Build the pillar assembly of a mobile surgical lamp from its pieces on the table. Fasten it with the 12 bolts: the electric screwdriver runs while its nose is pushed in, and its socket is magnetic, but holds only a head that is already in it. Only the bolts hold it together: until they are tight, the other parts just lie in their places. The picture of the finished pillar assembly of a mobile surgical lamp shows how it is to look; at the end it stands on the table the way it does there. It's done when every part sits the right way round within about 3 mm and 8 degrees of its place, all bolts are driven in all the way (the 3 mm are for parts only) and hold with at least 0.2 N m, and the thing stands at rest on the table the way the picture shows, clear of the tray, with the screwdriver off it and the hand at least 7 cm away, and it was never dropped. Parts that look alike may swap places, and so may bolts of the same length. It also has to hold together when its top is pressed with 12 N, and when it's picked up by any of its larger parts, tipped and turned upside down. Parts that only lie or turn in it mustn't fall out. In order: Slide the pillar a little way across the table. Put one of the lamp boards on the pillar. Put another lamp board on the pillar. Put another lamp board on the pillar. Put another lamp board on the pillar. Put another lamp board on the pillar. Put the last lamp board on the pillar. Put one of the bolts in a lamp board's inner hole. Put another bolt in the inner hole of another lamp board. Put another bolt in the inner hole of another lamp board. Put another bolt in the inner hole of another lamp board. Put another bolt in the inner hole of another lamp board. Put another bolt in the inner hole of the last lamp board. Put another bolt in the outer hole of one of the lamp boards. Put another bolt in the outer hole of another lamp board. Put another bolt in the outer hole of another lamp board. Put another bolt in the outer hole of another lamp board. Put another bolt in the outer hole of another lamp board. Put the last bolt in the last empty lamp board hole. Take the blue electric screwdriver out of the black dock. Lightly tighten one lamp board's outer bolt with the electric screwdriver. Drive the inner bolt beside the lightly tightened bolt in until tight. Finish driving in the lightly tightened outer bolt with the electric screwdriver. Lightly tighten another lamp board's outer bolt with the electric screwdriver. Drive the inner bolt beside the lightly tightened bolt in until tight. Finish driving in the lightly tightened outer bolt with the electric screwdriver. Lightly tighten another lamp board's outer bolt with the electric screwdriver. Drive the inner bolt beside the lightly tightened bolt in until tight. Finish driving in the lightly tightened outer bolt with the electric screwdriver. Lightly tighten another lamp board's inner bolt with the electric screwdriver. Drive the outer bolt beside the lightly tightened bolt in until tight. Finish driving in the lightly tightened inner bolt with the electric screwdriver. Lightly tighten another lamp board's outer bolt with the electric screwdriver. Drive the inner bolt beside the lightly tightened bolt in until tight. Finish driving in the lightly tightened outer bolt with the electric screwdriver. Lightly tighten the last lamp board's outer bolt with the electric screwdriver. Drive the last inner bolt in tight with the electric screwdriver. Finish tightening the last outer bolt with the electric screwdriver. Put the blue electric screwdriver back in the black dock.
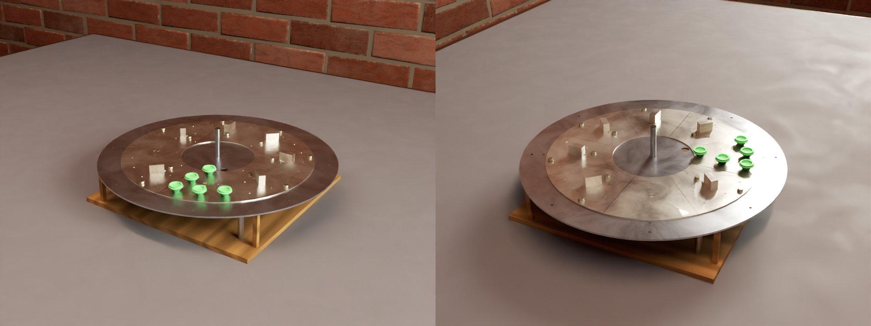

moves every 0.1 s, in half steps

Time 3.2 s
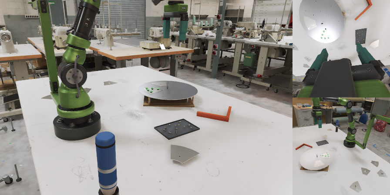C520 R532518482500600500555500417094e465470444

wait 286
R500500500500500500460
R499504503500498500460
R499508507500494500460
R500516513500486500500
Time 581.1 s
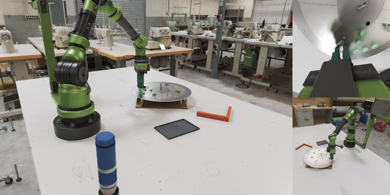C520 R495583520500600500525500403013e453480474

hold
hold
hold
hold
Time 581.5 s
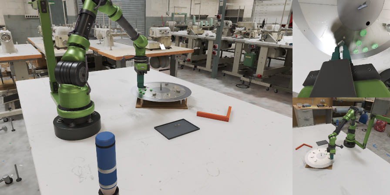C520 R495583520500600500525500403013e453480474

hold
hold
hold
hold
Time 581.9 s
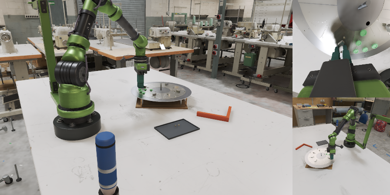C520 R495583520500600500525500403013e453480474

hold
hold
hold
hold
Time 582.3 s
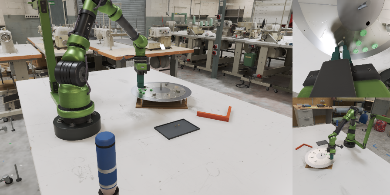C520 R495583520500600500525500403013e453480474

hold
hold
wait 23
R500498500
R500496500
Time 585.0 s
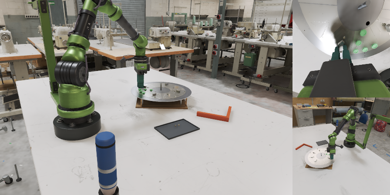C520 R495583520500600500525500403013e453480474

R500490500
R500484500
R505480496
R513476489
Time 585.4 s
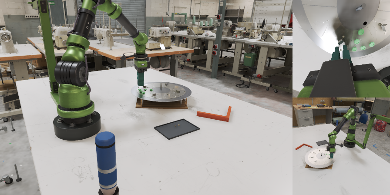C520 R496580519500600500525500403013e453478472

R523474478498502501504
R532474460499504503500
R542480444499506503500
R550484433497506504500
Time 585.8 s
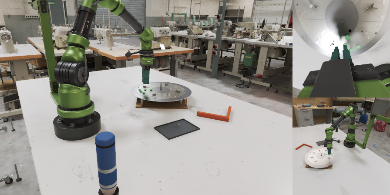C520 R504575510498600500522500402017e455476467

R554490424497508504500
R556494419497508504500
R554496420496508502500
R553502418496506502500
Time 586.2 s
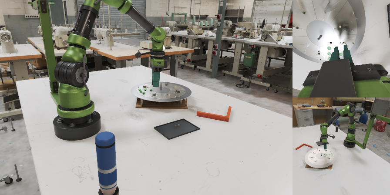C520 R515573492496600498516498401017e460474462

R553508416496506500500
R547514415497508499500
R545520415497506499500
R543522414499506498500
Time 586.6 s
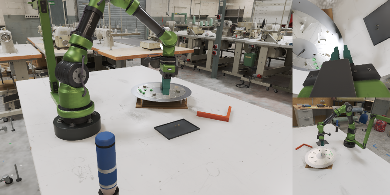C520 R526577474496600496512497401017e466475459

R539524416499506498500
R536526415501506497500
R536528415
R534528414503504496500
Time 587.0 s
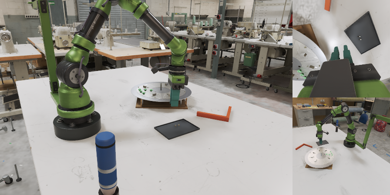C520 R534583455497600497508497400017e473477455

R530528421505504496500
R524524430503504496500
R517518445501504497500
R512514461501502497500e516508492
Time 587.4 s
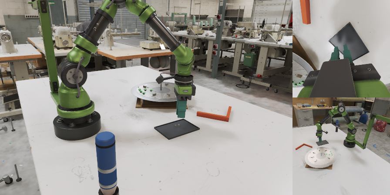C520 R539587441499600500505500400017e480479450

R506508477
hold
hold
hold
R500500500
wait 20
R500502500
